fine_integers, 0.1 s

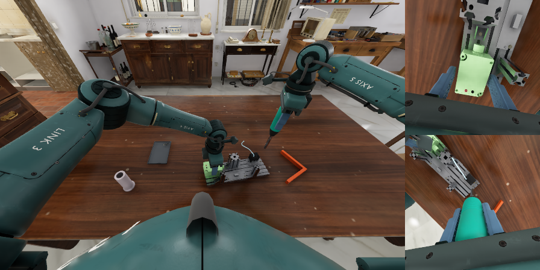R 479 -270 270, 1 1 -100, 94 -35 0, 36. L 434 -44 62, 0 0 -100, -99 -14 0, 60. Base. Head 0 45. Camera 111 0 577, 71 0 -71, 0 -100 0
47916,-27025,27043,-25746,-17937,-201,3604,43438,-4431,6161,-23765,20536,15,6004,0,0,0,-7,7867

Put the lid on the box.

47902,-27010,27163,-25748,-17939,-207,36,43437,-4531,6461,-23766,20530,3,6004,-1,2,0,-5,7865
